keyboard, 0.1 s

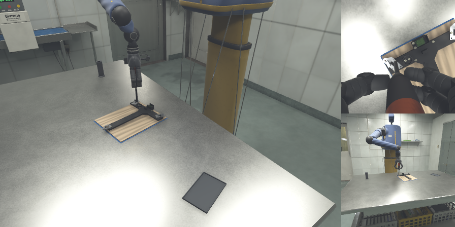R -188 540 1128, 1 100 -8, 24 -8 -97, 20, tips 0 -23 158, 15 18 160, -15 21 160. Base. Camera 669, 0 54 84, 100 0 0

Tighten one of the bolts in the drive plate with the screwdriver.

> f1 x15
